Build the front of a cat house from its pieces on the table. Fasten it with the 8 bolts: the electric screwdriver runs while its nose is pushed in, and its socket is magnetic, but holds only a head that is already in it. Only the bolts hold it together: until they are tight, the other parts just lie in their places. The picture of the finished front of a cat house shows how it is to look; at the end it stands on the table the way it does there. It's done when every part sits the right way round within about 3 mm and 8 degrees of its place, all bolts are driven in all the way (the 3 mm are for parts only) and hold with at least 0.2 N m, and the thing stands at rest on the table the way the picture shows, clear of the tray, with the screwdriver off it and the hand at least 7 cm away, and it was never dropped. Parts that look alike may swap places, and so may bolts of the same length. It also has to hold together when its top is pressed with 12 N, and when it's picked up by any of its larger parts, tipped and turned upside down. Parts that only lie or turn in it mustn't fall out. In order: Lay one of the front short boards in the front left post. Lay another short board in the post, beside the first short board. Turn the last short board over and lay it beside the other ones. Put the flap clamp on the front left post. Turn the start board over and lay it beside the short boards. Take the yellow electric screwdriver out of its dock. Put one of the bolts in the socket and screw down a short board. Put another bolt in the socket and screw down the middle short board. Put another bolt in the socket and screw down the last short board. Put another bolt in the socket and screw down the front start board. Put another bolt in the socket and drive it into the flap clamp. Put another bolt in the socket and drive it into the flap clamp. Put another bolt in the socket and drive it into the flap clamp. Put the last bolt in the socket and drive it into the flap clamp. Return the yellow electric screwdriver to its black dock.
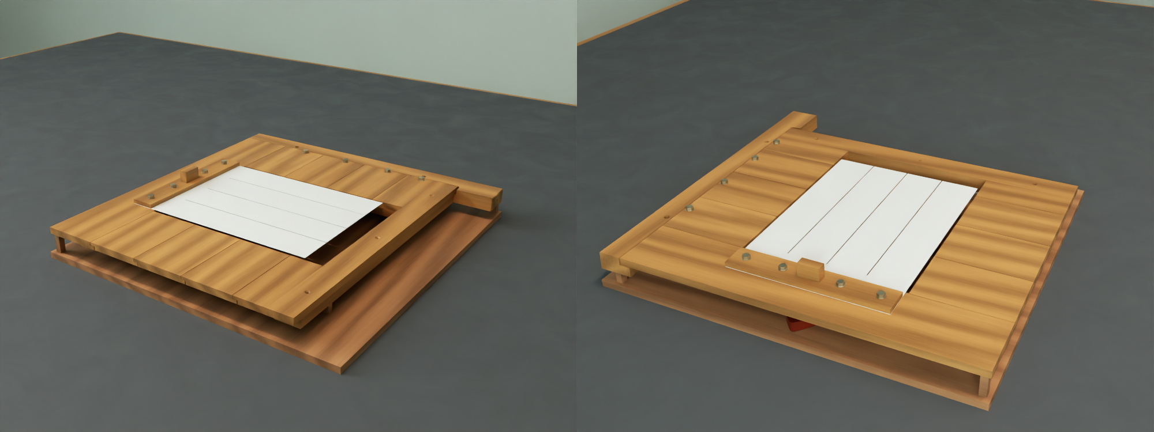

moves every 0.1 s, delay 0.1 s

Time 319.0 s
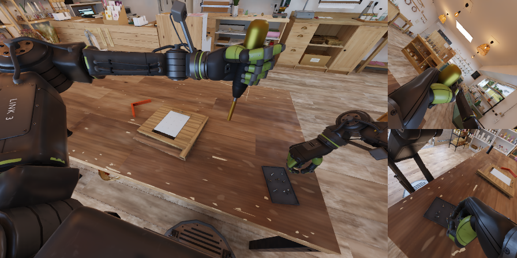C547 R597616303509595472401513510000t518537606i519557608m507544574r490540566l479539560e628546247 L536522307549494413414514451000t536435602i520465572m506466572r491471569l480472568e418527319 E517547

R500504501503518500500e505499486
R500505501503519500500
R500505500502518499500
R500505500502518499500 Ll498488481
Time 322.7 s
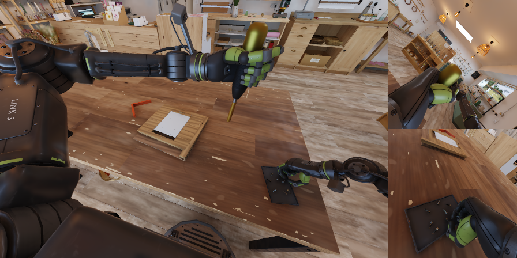C547 R593634304489598486446506584000t518537606i519557608m507544574r490540566l479539560e633551227 L536523307549494413414514451000t536435602i520465572m505466573r491471569l480472568e418528319 E517547

R499502499
hold
hold
hold
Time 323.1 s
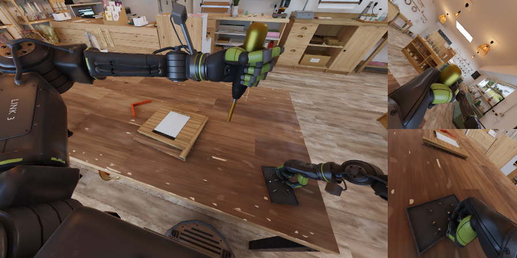C547 R593635303488598486446505584000t518537606i519557608m507544574r490540566l479539560e633552227 L536523307549494413414514451000t536435602i520465572m506466573r491471569l480472568e418528319 E517547

Re500508496
hold
R499500498
hold
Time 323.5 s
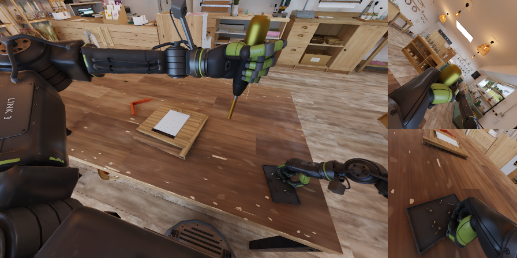C547 R593633303488598486446505584000t518537606i519557608m507544574r490540566l479539560e633551226 L536520307549494413414514451000t536435602i520465572m506466573r491471569l480472568e418526319 E517547

R499501500
R499501500
R499501499
R499501499 Li501493480
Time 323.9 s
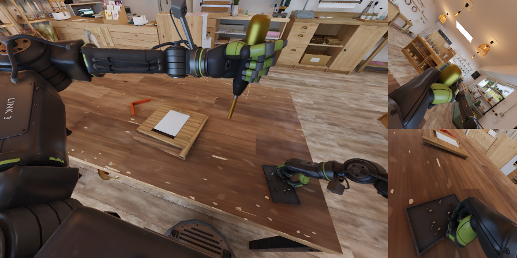C547 R593633304488598487446505584000t518537606i519557608m507544574r490540566l479539560e633551226 L536520307549494413414514451000t536435602i520465572m506466573r491471569l480472568e418526319 E517547

hold
R499501499t499505500i500496500
hold
Rt500504500i501496500
Rt500499500i500500501
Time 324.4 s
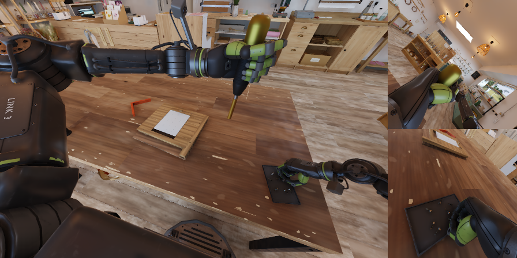C547 R593634304488598487446505584000t517540606i519554608m507544574r490540566l479539560e633552227 L536520307549494413414514451000t536435602i520465572m506466573r491471569l480472568e419526319 E517547

R499501498t501501498i501498498m500500499r500500499l500500499
Rt501503497i501496497m500500497r500500497l500500497
Ri500497498
Rm500500497r500500497l501500497 Lr498488477
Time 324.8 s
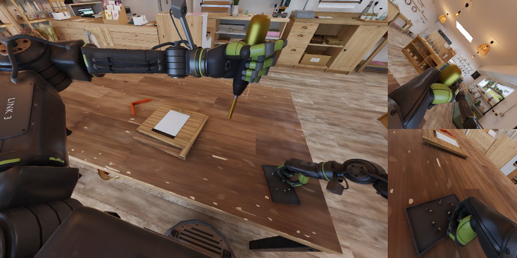C547 R593634304488598487446505584000t518540605i520553607m507544572r490540564l479539558e633552227 L536520308549494413414514451000t536435602i520465572m506466573r491471569l480472568e418526319 E517547

Rm500500497r500500497l501501498
Rm500500497r500500497l501501498e500517492
Rm500500497r500500497l500500498 Le500501500
Rt500504499m500500497r500500497l500500498e500507496
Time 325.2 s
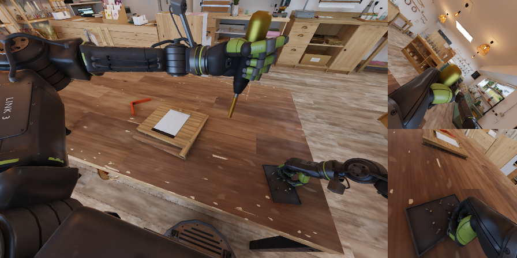C547 R593632304488598487446505584000t518540605i519553606m507544569r490540561l480540555e633552225 L536519308549494413414514451000t536435602i520465573m506466573r491471569l480472568e419525318 E517547

Rm500500497l500500498 Le500496501
Rm500500497r500501497l500501498e500504499 Lm499490480
R499498499m500500497 Le500497500
R499495498m500501498
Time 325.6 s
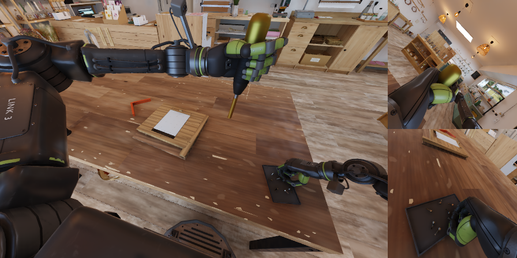C547 R593633304488598487446505584000t518540606i519553607m507544565r490540558l479540552e633555225 L536520308549494413414514451000t536435602i520465573m505466573r491471569l480472568e418526319 E517547

R496489501500500502500r499502499l499501499
R492484502499500505500i501496498 Ll499488481
R485478505497500509500 Lr499487477
R480477506495500512500
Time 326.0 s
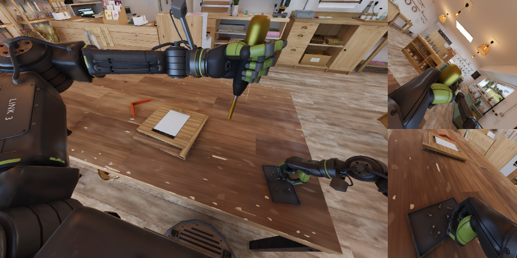C547 R590629304483597485446503584000t518540606i519553607m507545563r490542556l478541551e633555224 L536520308549494413414514451000t536435602i520465573m505466573r491471569l480472568e418527319 E517547

R476478507494500515500
R475479507493501517500m500500499r500501499
R474480508493501517500 Lm500490480
R474481508493501517500
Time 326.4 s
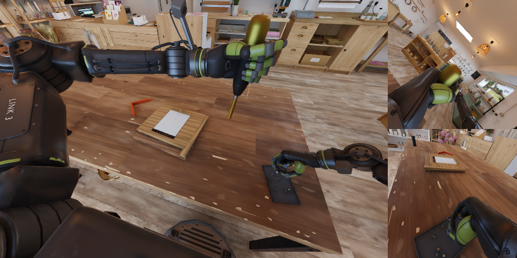C547 R580620307462589477446499584000t518540606i519553607m507545563r490543556l478542551e632555229 L536520307549494413414514451000t536435602i520465573m505466573r491471569l480472568e418527319 E517547

R473482508493502517500
R473482508493502517500 Ll498489481
R474483507493502517500
R475484506493502517500
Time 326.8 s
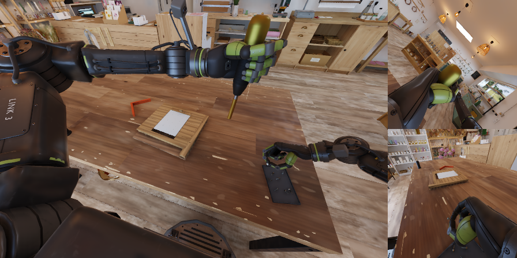C547 R568612310440574469449495586000t518540606i519553607m507545562r490543556l478542551e631557236 L536520307549494413414514451000t536435602i520465572m505466573r491471569l480472568e418527319 E517547

R475485506493503517500
R475486506493503517500
R475487506493503517500
R475488506493503517500
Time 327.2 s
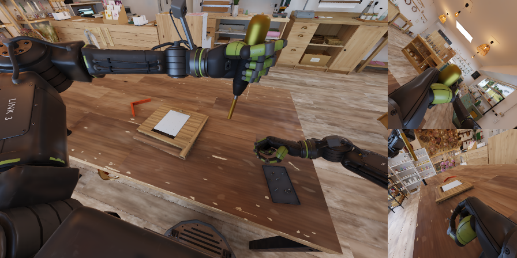C547 R556605313423553465454492588000t518540606i519553607m507545562r490543556l478542551e629562241 L536520307549494413414514451000t536435602i520465572m505466573r491471569l480472568e418527319 E517547

R474487506493504516500
R473487506492504516500 Ll499488481
R473489505492504517500
R474490505492504517500
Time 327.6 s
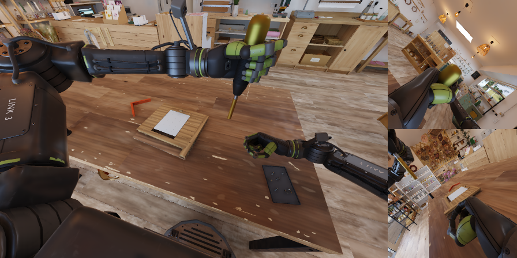C547 R545599316411529464461492592000t518540606i519553607m507545562r490543556l478542551e627567245 L536520307549494413414514451000t536435602i520465572m505466573r491471569l480472568e418527319 E517547

R475491505492505516500
R475491505492505515500 Lm500490481
R475492505492505515500
R475492505492505515500
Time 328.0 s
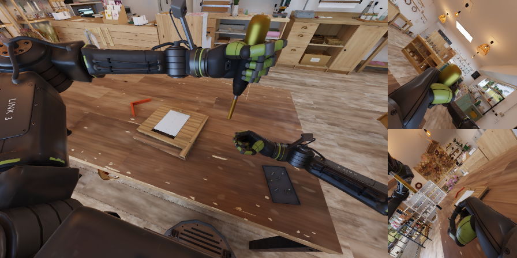C547 R534594319405503469468495595000t518540606i519553607m507545562r490543556l478542551e624575248 L536520307549494413414514451000t536435602i520465573m506466573r491471569l480472568e418527319 E517547

R478492504493504513500
R483491503495504510500 Ll498489481
R490491501497503506500
R495493500498501503500
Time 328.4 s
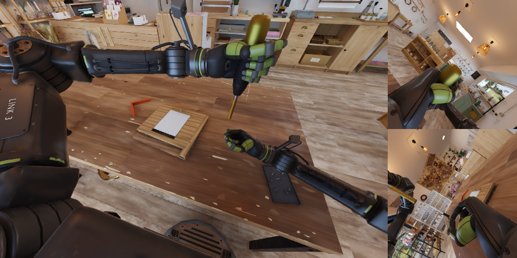C547 R526590321405483475475499597000t518540606i519553607m507545562r490543556l478542551e620584249 L536520307549494413414514451000t536435602i520465573m506466573r491471569l480472568e419527319 E517547

hold
R499498499
hold
Lm499490480
Rt500504497
hold
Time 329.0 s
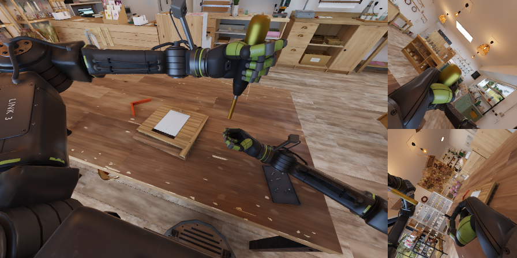C547 R525589321405482475475500597000t518540606i519553607m507545562r490543556l478542551e619584250 L536520307549494413414514451000t536435602i520465573m505466573r491471569l480472568e418527319 E517547

Ll499488481
Rt500504498
hold
hold
hold
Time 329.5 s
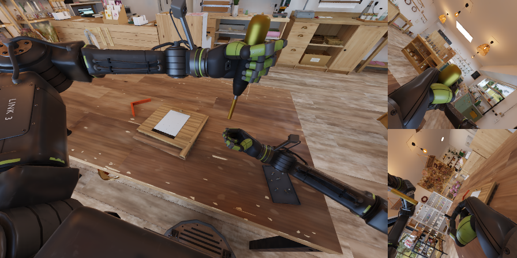C547 R525589321405482475475500597000t518541606i519553607m507545562r490543556l478542551e619584250 L536520307549494413414514451000t536435602i520465572m505466573r491471569l480472568e418527319 E517547

hold
Lm500490480
Ll498488481
hold
hold
Li501493479
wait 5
R500499499500501500500 L500501499
R500499499500504500500 L501505499500499500500
R500499499500506500500 L502513500500497500500
R499499499500506500500 L503521501501496500500
R499499498500505500500 L503527501501496501500
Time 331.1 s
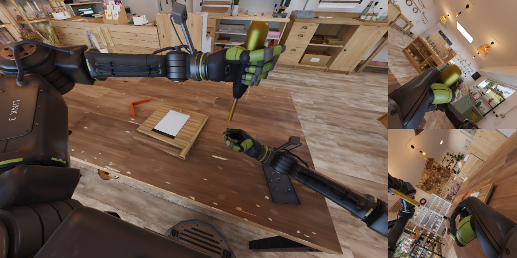C547 R525589321404482480480500598000t518541606i519553607m507545562r490543556l478542551e620586248 L536523308551493414415514449000t536435602i520465572m505466573r491471569l480472568e418529320 E517547

L504529501501495501500
L503526500501496500500
L501519500501498500500
L500512499
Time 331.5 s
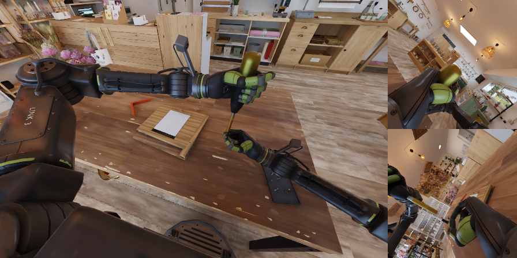C547 R525589321403481484484500599000t518541606i519553607m507545562r490543556l478542551e620587246 L538535309556493417419515444000t536435602i520465572m505466573r491471569l480472568e418538322 E517547

L500506498
L500502498
hold
hold
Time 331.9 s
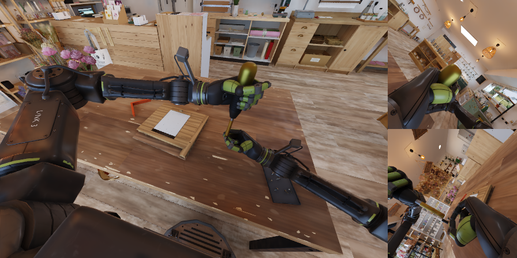C547 R525589321403481484484500599000t518541606i519553607m507545562r490543556l478542551e620587246 L538539309556493418419514443000t536435602i520465572m505466573r491471569l480472568e418541322 E517547

hold
hold
Re501495504
Li501493480
hold
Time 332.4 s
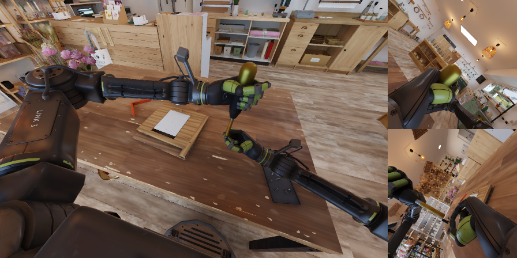C547 R525589321403481484484500599000t518541606i519553607m507545562r490543556l478542551e620586246 L538539309556493418419514443000t536435602i520465572m505466573r491471569l480472568e418541322 E517547

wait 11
R500497499
R500495499
R500493499
R499493499
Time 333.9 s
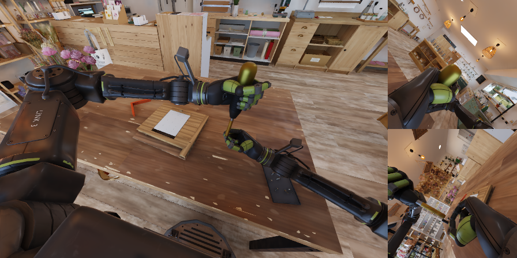C547 R525588321403481484484500599000t518541606i519553607m507545562r490543556l478542551e621585246 L538539309556493418419514443000t536435602i520465572m505466573r491471569l480472568e418541322 E517547

R499495499
hold
R500498498
R500497498
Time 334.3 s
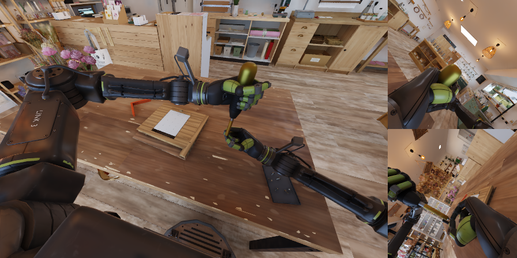C547 R525586321403482484484500599000t518541606i519553607m507545562r490543556l478542551e621584246 L538539309556493418419514443000t536435602i520465572m505466573r491471569l480472568e418541322 E517547

hold
R499498499501499500500
R499498500501495500500
R499498500501491500500
